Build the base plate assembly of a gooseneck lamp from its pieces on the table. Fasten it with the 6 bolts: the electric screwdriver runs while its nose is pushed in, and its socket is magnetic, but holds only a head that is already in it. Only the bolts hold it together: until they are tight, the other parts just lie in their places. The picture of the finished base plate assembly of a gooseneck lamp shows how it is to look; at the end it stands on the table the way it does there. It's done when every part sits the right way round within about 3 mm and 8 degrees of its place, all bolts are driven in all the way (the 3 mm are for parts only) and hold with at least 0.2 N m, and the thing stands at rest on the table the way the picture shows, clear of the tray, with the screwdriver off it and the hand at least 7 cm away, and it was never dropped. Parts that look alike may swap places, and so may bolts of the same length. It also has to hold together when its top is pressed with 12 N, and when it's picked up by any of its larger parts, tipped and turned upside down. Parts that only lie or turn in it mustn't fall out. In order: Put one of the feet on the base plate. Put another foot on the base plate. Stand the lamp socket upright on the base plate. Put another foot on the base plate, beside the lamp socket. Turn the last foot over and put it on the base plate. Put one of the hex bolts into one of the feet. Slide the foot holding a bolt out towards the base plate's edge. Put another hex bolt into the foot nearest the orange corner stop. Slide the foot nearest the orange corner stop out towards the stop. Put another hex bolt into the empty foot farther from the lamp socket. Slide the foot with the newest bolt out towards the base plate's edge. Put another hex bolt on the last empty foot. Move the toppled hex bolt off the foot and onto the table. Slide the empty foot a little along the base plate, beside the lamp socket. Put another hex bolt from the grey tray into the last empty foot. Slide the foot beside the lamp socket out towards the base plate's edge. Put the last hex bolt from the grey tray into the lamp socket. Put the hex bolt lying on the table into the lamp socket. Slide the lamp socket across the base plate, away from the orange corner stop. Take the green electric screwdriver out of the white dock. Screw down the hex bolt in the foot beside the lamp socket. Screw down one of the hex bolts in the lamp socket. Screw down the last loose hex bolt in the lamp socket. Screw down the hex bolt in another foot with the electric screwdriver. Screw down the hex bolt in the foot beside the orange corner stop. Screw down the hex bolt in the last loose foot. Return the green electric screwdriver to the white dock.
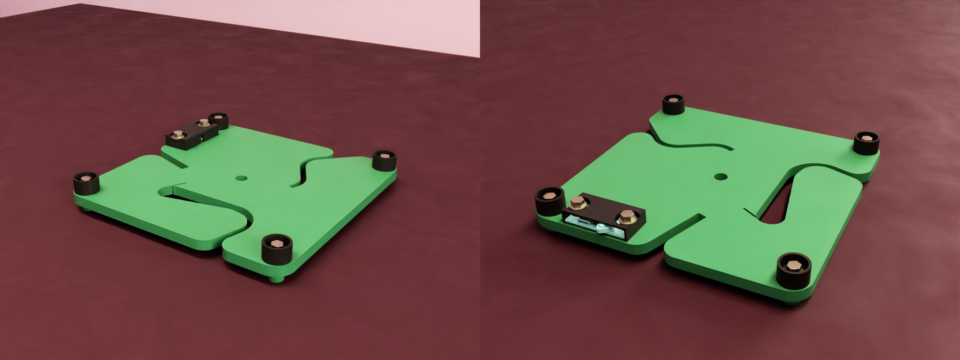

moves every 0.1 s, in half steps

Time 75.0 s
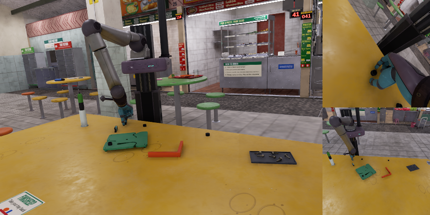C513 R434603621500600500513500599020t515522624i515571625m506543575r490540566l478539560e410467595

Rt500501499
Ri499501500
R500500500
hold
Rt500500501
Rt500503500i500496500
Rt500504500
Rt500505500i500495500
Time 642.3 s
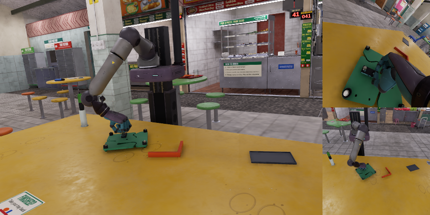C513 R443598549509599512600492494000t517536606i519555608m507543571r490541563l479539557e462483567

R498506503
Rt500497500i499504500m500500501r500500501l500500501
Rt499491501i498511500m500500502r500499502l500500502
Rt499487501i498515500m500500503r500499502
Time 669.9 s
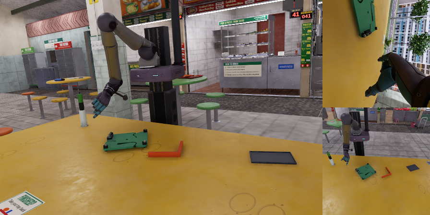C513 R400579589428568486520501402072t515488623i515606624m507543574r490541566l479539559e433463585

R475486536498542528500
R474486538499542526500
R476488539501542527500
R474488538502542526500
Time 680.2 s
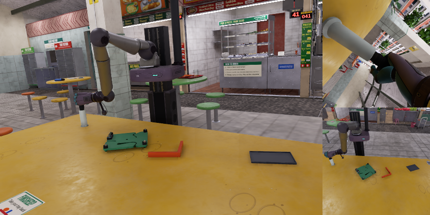C513 R361569644440507580420503440000t533558609i520539572m505539573r490536570l478535574e421480587

Rt500505493i501502493m500500495l499503480
Rt500505495i501503493m500501494r500503494l500505488
Rt500505496i501503493m500501493r499504493l500505488
Rt500504498i501504492m500502493r499504493l500507490
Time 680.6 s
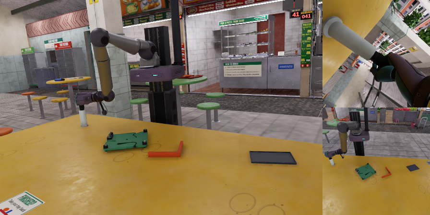C513 R361569644439507579421503439000t534562604i520538569m505537569r491534564l477534560e421480587

Rt500502499i501505492m501502493r499505492l500508490
Rt500503499i500505492m501503492l501508489
Rt500503498i500506492r499506492l501509489
Ri500507491m500504493r499507492
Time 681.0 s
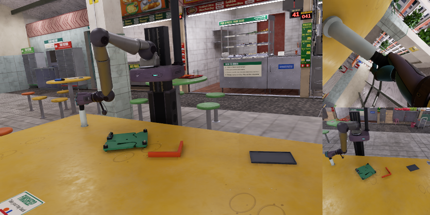C513 R361569644439507579421503439000t535563604i520537568m506536567r490533562l478533558e421480587

Rm500505493r499508492
Ri501508491m499506493l501508490
Rr499509492
Rm500507493r499510492
Rl502508490
Rm500507493
hold
Ri501508492
Rr499510493
Rl502508491
hold
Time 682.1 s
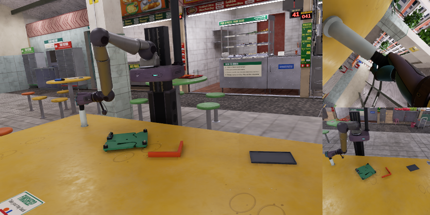C513 R361569644439507579421503439000t535563603i520538567m506537567r491534562l479533558e421479587

hold
hold
hold
hold
Ri500508492
Rm499507492l502509490
hold
hold
Rl503509490
Rm500507492l502508490
Ri501508492
Rl502508490
hold
Rl501508491
Rr498509492
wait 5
Rl501508491
hold
hold
Rl500507491
Rr499509492
hold
hold
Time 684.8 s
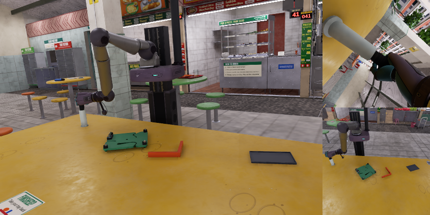C513 R361569644439507579421503439000t535563603i520538568m505537567r490534562l477533558e421479587

hold
Rl500507491
hold
hold
hold
hold
hold
Rr500510492
hold
hold
Rm500507492
hold
Rr499509492
Rl501507491
Rr498509492
hold
hold
hold
Ri501508491
hold
hold
hold
Rr499510492
Ri501508492
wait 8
R499498497
R499484497
R498466496
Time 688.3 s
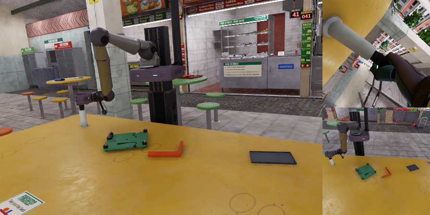C513 R361568644439507579421503439000t535563603i520538567m505537567r491534562l478533558e421479587

R499440497r499510492e517438511
R503418499
R503406502
R501398503
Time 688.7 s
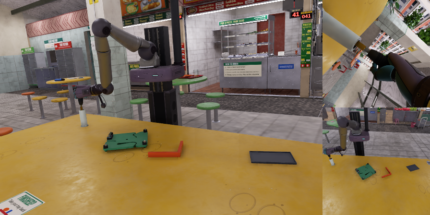C513 R361556643439507579421503439000t535563603i520538567m505537567r491534562l478533558e425468589

R499398504
R501402503
R501414503e541414535
R503430499498500503500m500507492
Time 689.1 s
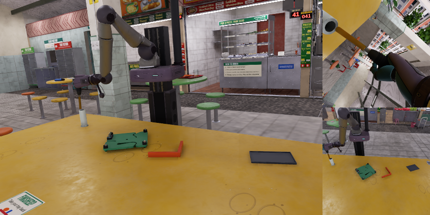C513 R360541643439507579421503439000t535563603i520538567m506537567r491534562l478533558e432452594

R508458488499494502500i500508492
R515482474499488502500
R526500457500480500500
R536510443498474499500
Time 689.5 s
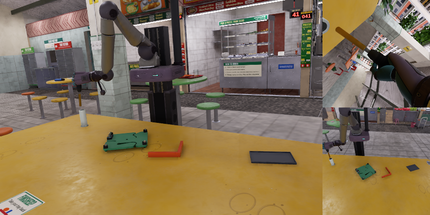C513 R363538639434507575425502434000t535564603i520538567m506537567r491534562l478533558e436448595

R548514429498468499500l501507492
R554518416498462499500r499510493
R557520408501460498500e527518470
R559524405501458498500
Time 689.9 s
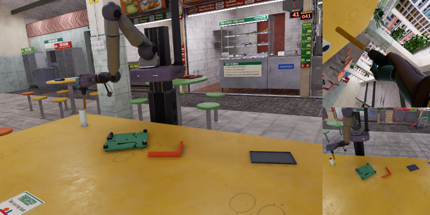C513 R371541624420507560440503420000t535564603i520538567m506537567r491534562l478533558e440450590

R561522406501458498500
R562522409499456497500
R562518409499456497500i501508492
R561516411499458497500
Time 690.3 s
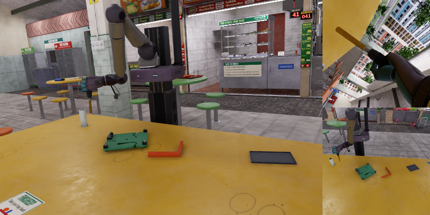C513 R380544608408507539461504408000t535564603i520538567m506537567r491534562l478533558e445453585

R559516409500458500500
R556518410500456500500e530522474
R554518409501456498500
R552518409501456498500l500507493
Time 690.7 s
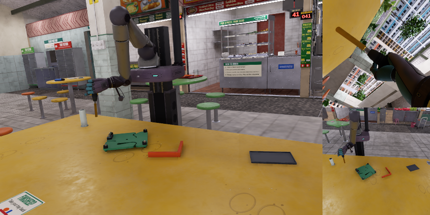C513 R389547592402507516484504401000t535564603i520538567m506537566r491534562l478533558e451457580

R552516409501456498500
R554518409501456498500r498509492
R554518409501458498500
R556520407501458498500
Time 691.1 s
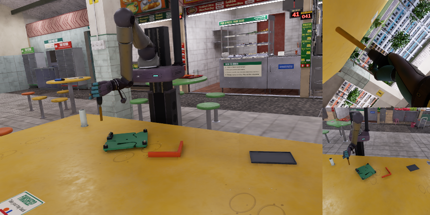C513 R397550576401508493508505400000t535564603i520538567m506537566r490534561l477534558e456460577

R555518412499458497500
R553518418499458497500i501507492
R548516426501462498500l501507492
R541516439500468500500
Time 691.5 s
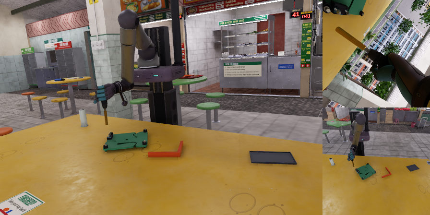C513 R406553562405508471529506404000t535564603i520538567m506537566r490534561l477534558e462463574

R530516455500476500500
R519516472m499508493e501516491
R511514488501492498500
Rr499509493
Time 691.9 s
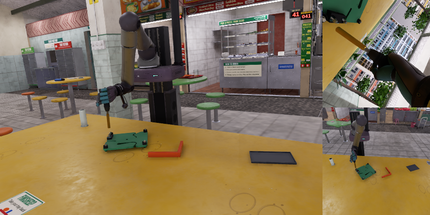C513 R409556557407508464537506407000t535564603i520538567m505537566r490534561l477534558e463466572

R502502501
R499498502499498497500m500508494
R499498502
hold
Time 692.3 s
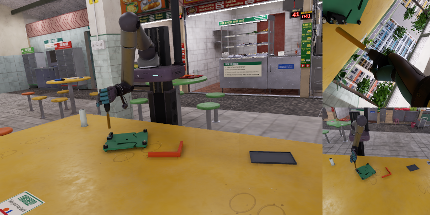C513 R409556557408508463538506408000t535564603i520538567m505538567r490534561l477534558e463466572

hold
hold
Rm500507492
Rr500509492
hold
Ri501507492
hold
hold
Rr499509493
hold
hold
Rr498509493
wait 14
Rr499509492
R501502503501500498500
R499508504504500498500
R497514505507500497500l500506492
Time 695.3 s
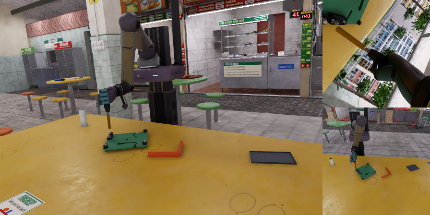C513 R409557557408509463538506408000t535564603i520538567m505537567r490534561l477534558e463466572

R497518505508500496500
R495518504508500496500
R496518507508500496500i500507492
R496518507
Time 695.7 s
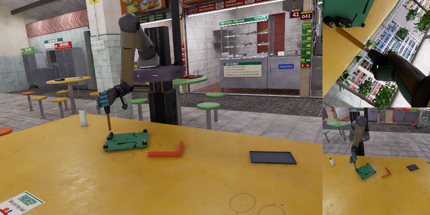C513 R409560557408512463538510408000t535564603i520538567m505537567r490534561l477533557e462467572

R497514505505500496500
R499510502r499510493
hold
R502504501l501507493
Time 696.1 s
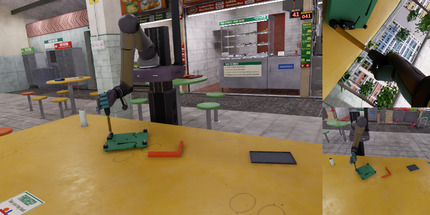C513 R408562557408514463538511408000t535564603i520538567m505537567r491534561l477533557e462468571

hold
R500502500i501507492
R500502500
R501504498l500509491
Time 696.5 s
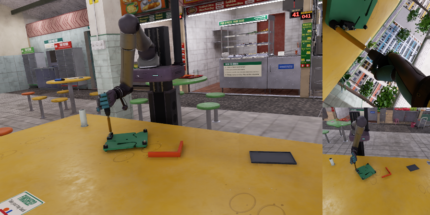C513 R409563557408514463538511408000t535564603i520538567m505537566r491534561l477534558e462468571

R501504498
R501506498
R501506498
R500506500
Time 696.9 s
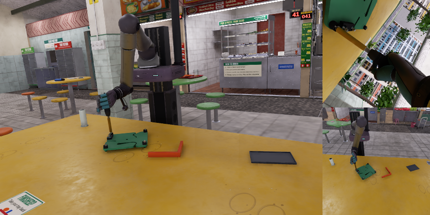C513 R409563556408515463538510408000t535564603i520538567m505537566r491534561l477534557e462468571

R499508502
hold
R499506504
hold
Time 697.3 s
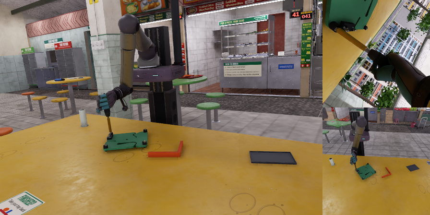C513 R409564556408515464538510408000t535564603i520538567m505537566r491535561l477534557e462469571

R502506504
R502506504499500502500
R499506504
R499506504
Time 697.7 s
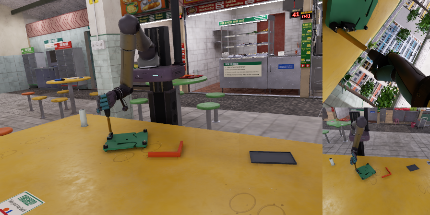C513 R409564556408515464538510408000t535564603i520538567m505537566r491535561l477534557e462469571

hold
R501506503l501509492
R501506503m500508494
hold
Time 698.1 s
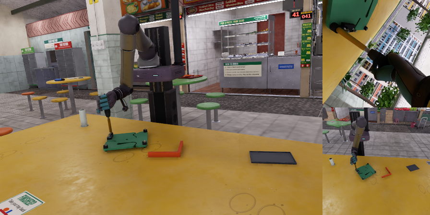C513 R409565556408515463538510408000t535564603i520539567m505538566r491535561l478534557e462469571

hold
R499504504
Rm500507493
hold
